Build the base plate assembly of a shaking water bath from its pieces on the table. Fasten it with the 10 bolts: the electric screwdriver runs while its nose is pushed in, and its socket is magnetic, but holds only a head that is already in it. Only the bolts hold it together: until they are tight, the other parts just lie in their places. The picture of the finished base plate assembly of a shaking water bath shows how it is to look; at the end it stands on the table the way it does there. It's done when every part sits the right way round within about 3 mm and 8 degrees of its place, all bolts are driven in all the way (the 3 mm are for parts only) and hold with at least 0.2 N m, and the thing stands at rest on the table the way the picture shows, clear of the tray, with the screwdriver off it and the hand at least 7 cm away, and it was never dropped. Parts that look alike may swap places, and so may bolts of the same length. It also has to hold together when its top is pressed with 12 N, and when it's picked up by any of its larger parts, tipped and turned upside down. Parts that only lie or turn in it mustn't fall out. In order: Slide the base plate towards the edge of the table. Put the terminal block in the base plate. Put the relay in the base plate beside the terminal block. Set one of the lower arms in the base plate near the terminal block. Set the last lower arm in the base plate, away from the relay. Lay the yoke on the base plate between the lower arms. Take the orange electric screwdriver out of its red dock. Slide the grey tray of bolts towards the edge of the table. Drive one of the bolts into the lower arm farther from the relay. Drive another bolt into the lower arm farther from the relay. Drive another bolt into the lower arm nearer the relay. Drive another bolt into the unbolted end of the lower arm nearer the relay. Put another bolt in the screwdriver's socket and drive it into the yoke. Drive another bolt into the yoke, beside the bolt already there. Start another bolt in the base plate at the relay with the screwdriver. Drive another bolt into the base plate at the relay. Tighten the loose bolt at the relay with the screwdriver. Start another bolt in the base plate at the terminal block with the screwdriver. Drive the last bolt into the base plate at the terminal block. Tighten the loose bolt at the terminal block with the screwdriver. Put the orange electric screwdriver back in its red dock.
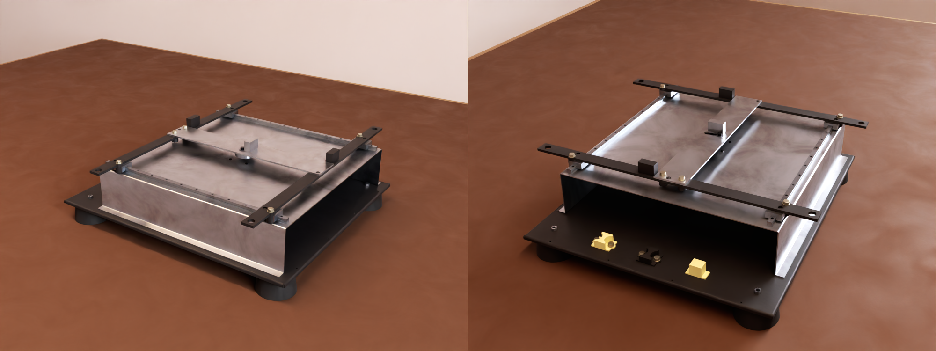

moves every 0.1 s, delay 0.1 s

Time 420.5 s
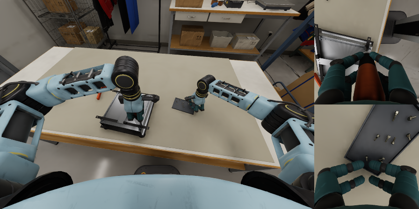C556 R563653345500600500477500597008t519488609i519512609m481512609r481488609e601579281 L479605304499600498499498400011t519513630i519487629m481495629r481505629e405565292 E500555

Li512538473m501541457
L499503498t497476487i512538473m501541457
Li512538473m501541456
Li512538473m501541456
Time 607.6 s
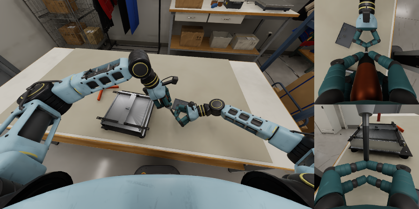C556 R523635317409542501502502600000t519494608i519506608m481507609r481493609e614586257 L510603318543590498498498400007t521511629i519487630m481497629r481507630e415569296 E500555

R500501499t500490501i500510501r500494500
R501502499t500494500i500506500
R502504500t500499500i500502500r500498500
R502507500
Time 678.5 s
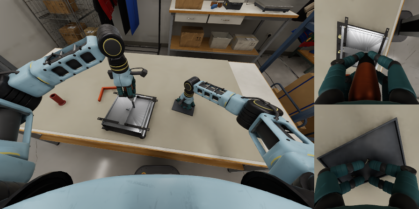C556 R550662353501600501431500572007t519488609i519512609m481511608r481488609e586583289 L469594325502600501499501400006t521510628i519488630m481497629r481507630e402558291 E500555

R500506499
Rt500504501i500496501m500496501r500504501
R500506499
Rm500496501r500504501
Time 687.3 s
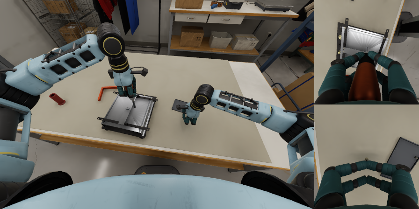C556 R543643318486599501501499600000t519496608i519504608m481505609r481495609e611578271 L470593325503600502499502400006t521510628i519488630m481497629r481507630e402557291 E500555

R492499498500500518500t500503497i500495496m500493495r500507495 L525502493500500491500
R492499500500500518500t500501499i500498499m500497498r500504498 L529503492500500490500
R492500500500500518500 L533503491500500489500
R492501500500500519500 L534503491500500488500
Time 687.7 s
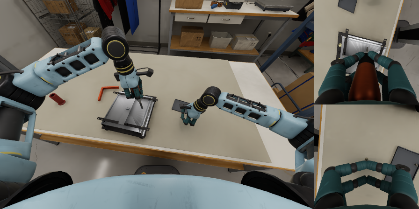C556 R539643317466594500501500600000t519495608i519504608m481505609r481494609e614578266 L479594324512599502500502400006t521510628i519488630m481497629r481507630e404559292 E500555

R492500500500500519500m500496497r500504497 L533502492500500488500
R491500499500500518500 L533501493500500488500
R490499499501500518500 L534501493500500488500
R491500499501500518500 L534502492500500488500
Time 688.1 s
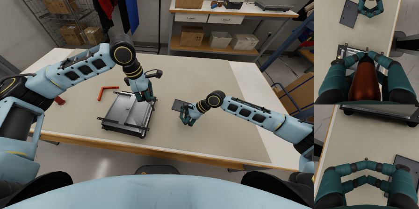C556 R536643318446584500501500600000t519495608i519504608m481506609r481494609e616579262 L491596321526597501500502400006t521510628i519488630m481497629r481507630e408562294 E500555

R491499499500500518500t500502499m500495497 L533504492500500488500
R491500499500500518500 L530505492501500490500
R489499499500500518500 L526507494501500491500
R489499499500501518500i500498498 L521508495500500493500
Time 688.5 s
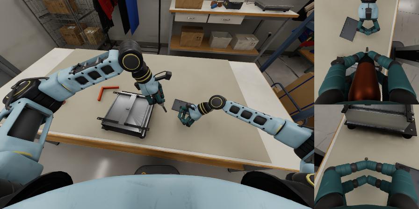C556 R532642318429571500500500600000t519496608i519504608m481506609r481494609e616582259 L503597319538592501500501400006t521510628i519488630m481497629r481507630e412566295 E500555

R490499499500501517500 L514510497
R491500499501501516500 L509511498
R491500498501500515500e494512497 L506511498501500499500
R492500498501500513500 L504510498
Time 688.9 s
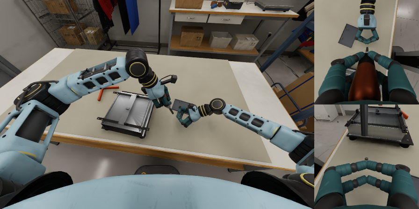C556 R528642318415553501501500600000t519496608i519504608m481506609r481494609e614587256 L510602318543590501500501400006t521510628i519488630m481497629r481507630e415570296 E500555

R493499498500500509500 L502506499
R495498498500500506500 L500503500
R496497499
R497497499
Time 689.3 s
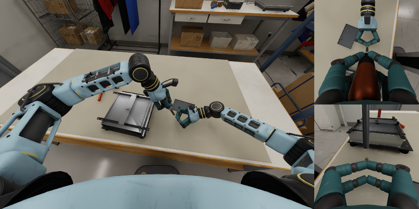C556 R526642317410543501501500600000t519496608i519504608m481506609r481494609e613589256 L511604318544590502500502400006t521510628i519488630m481497629r481507630e415571296 E500555

R498497499
hold
hold
hold
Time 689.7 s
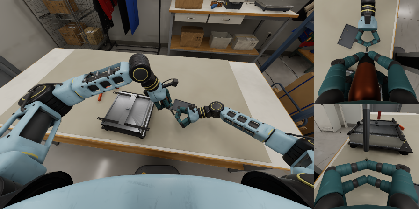C556 R525641317409542501501500600000t519496608i519504608m481506609r481494609e613589256 L511604318544590502500502400006t521510628i519488630m481497629r481507630e415571296 E500555

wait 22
Ri500497498
hold
hold
Rr500505497
Rt500502499m500494496r500505496
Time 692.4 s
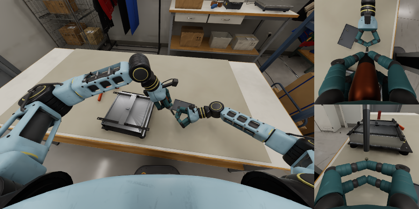C556 R525641317409542501501500600000t519496608i519504608m481506609r481494609e613589256 L511604318544590502500502400006t521510628i519488630m481497629r481507630e415571296 E500555

Ri500496498r500506496
Rt500502499i500497498m500495497r500505497
Rr500505496
Rt500503498i500496497m500494496r500506496
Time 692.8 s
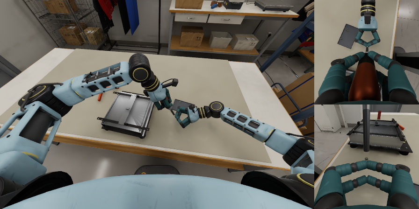C556 R525641317409542501501500600000t519496608i519504608m481506609r481494609e613589256 L511604318544590502500502400006t521510628i519488630m481497629r481507630e415571296 E500555

Ri500495496m500493495r500507495
hold
Rt500504497i500494495m500492494r500508494
Ri500493495
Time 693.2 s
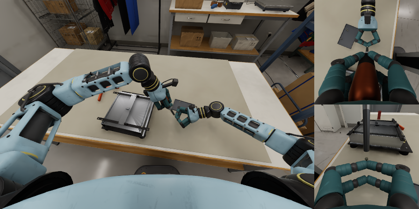C556 R525641317409542501501500600000t519496608i519504608m481505609r481494609e613589256 L511604318544590502500502400006t521510628i519488630m481497629r481507630e415571296 E500555

Rm500491493r500509493
Rt500502498i500496497m500494496r500506496
Rt500502499i500497498m500495497r500505497
hold
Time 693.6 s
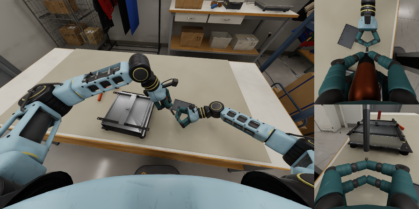C556 R525641317409542501501500600000t519496608i519504608m481505609r481494609e613589256 L511604318544590502500502400006t521510628i519488630m481497629r481507630e415571296 E500555

R499498499
R498496499499501501500
R498494498t500503498i500496497m500494496r500506496
R497494498i500495496m500493495r500507495
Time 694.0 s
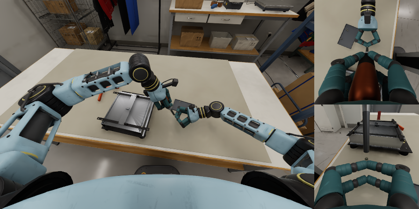C556 R525640317409542501502500600000t519496608i519504609m481506610r481494610e613589256 L511604318544590502500502400006t521510628i519488630m481497629r481507630e415571296 E500555

R497493498
R497493499t500504497i500494495m500492494r500508494
R498494499
R499496499t500503498i500495496m500493495r500507495
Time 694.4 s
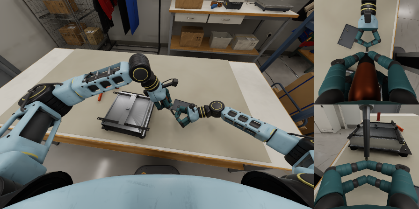C556 R524638317409542502502501600000t519496608i519504608m481505610r481494609e613589256 L511604318544590502500502400006t521510628i519488630m481497629r481507630e415571296 E500555

R499497499t500502499i500497498m500495497r500505497
R499497499
R499497499
R499497499i500496497m500494496r500506496
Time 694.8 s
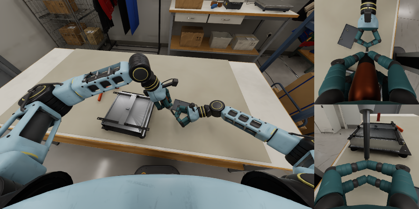C556 R524637317409541502502501600000t519496609i519505609m481506610r481494610e614588256 L511604318544590502500502400006t521510628i519488630m481497629r481507630e415571296 E500555

R498497499t500503498i500495496m500493495r500507495
Ri500494496
Rt500504497m500492494r500508494
R498499500
R498499500
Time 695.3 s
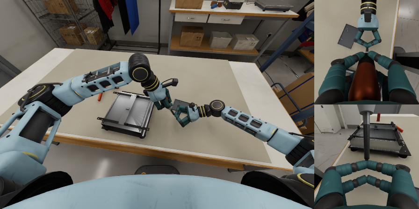C556 R524637317409541502502501600000t519496609i519505609m481505610r481494610e614588256 L511604318544590502500502400006t521510628i519488630m481498629r481507630e415571296 E500555

hold
R498498499
R498499500
R498499499
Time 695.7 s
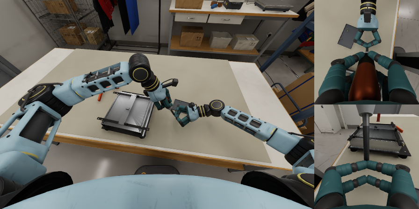C556 R524637317409541501502501600000t519496609i519505609m481505610r481494610e613588256 L511604318544590502500502400006t521510628i519488630m481497629r481507630e415571296 E500555

hold
hold
hold
R498498499
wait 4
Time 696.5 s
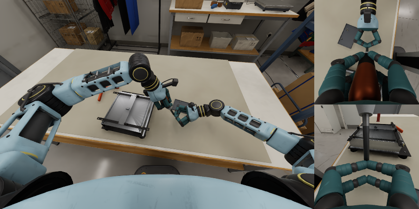C556 R523637318409541502502501600000t519496609i519505609m481505610r481494610e613588256 L511604318544590502500502400006t521510628i519488630m481498629r481507630e415571296 E500555

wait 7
R498499499t500503497m500493495r500507495
Rt500501499i500497498m500497498r500503498
R499500498t500499500i500501500m500501500r500499500
Rt500497500i500503500m500503500r500497500
R500501498t500495500i500505500m500505499r500495499
Rt500489500i500511500m500509499r500492499
Rt500490500i500512500m500507499
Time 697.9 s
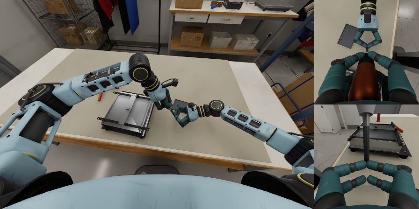C556 R523637317409541502502501600000t519492609i519508609m481509610r481491610e613588256 L511604318544590502500502400006t521510628i519488630m481497629r481507630e415571296 E500555

R501501499t500494501i500506501
R502503499
R503506499t500501500i500499500
R503509498
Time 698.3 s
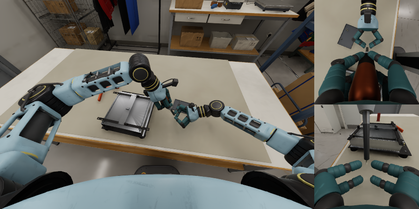C556 R524638317409541502502501600016t519484609i519516609m481515609r481485609e613588256 L511604318544590502500502400006t521510628i519488630m481497629r481507630e415571296 E500555

R503509498
R503509498
R503506499
hold
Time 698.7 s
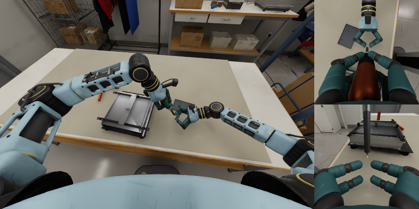C556 R525641317409541501502501600014t519485609i519515609m481515609r481485609e613590256 L511604318544590502500502400006t521510628i519488630m481497629r481507630e415571296 E500555

hold
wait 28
Rr500501500 L499498499
R501499500500500497500t500503498i500495497m500495497r500505497 L497494500
R503498500500500493500t500507496i500490493m500490493r500510493 L494490503500500501500
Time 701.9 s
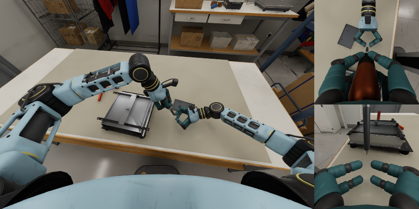C556 R526642317409542501502501600014t519485609i519515609m481515609r481485609e613590256 L511604318544590502500502400006t521510628i519488630m481497629r481507630e415571296 E500555

R507497500500499487500t500510493i500485489m500485489r500515489 L488486510500500502500
R511496499500499482500t500508494m500487491r500513491 L483485518500500505500
R515494499500499475500t500497504i500505505m500505505r500495505 L477486528500500507500
R518493500500500470500t500495505i500508507 L473487535500500510500
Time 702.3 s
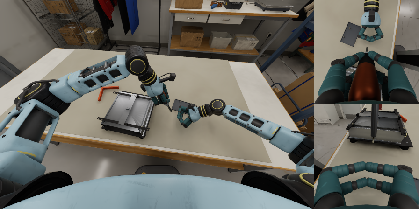C556 R529641317417555501501501600000t519493604i519504602m481505603r481495603e615586257 L507600322541591501500502400006t521510628i519488630m481497629r481507630e414569296 E500555

R520491500501500467500m500506505 L470490543501500512500e508480507
R522490500501500467500e502479515 L468492548501500513500
R523486500501499470500 L468494551501500513500
R526480500500498474500 L468494552501500514500
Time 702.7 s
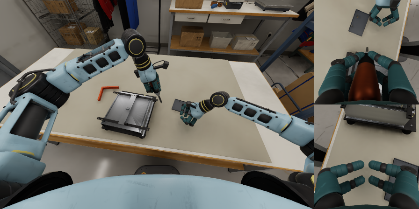C556 R538638317447585501501499600008t519488609i519512608m481512609r481489609e617575261 L495597340526597501499502400005t521510628i519488630m481497629r481507630e418561299 E500555

R529471501500497478500 L469496552501500514500
R533463501500496481500 L469498551502500514500
R535459502500495483500 L472503546502500512500
R536458502500494485500 L475509539502500511500
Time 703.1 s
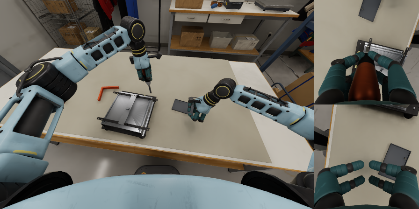C556 R548629318466594500498499600008t519488609i519512609m481512609r481488609e618571262 L486596356512599501499501400005t521510628i519488630m481497629r481507630e425557301 E500555

R536457502500493486500 L480520528502500508500
R537455503500494486500 L485530519502500506500
R538453503501494486500 L490538509
R536454503501494486500 L495539503
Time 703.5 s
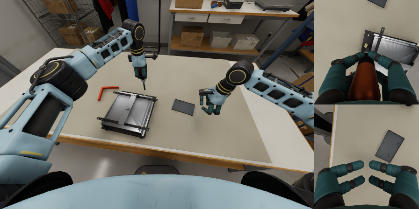C556 R561614319483599500491499600008t519488609i519512609m481512609r481488609e620565261 L479604366503600502499502400005t521510628i519489630m481497629r481507630e433556302 E500555

R531459501501494488500 L498534500e502513499
R525466500500495490500 L499525499
R518474500500496492500 L499515499
R512481499 L499508498
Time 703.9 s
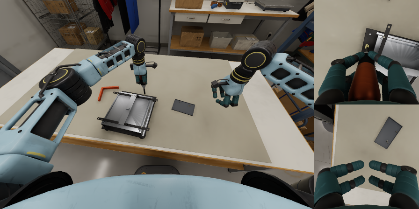C556 R573601320496600501485498599008t519488609i519512609m481512609r481488609e621560260 L479616367502600503498503400005t521510628i519489630m481497629r481507630e434561302 E500555

R506489498499499497500
hold
hold
hold
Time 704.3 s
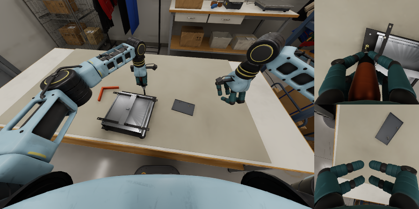C556 R575598320500600500484500599008t519488609i519512609m481512609r481488609e621559261 L479618367502600503498503400005t521510628i519489630m481497629r481507630e434562302 E500555

hold
hold
R499499499
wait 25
L500500499
L501502499
L502504499499499500500
L501505499
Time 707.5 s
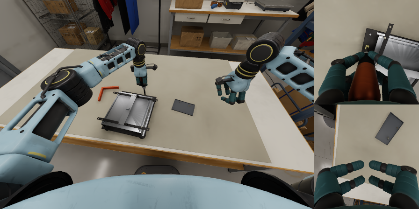C556 R575598320500600500484500599008t519488609i519512609m481512609r481488609e621559261 L479618367502600503498503400005t521510628i519489630m481497629r481507630e434563302 E500555

L501505499
L500504499
L499502498
hold
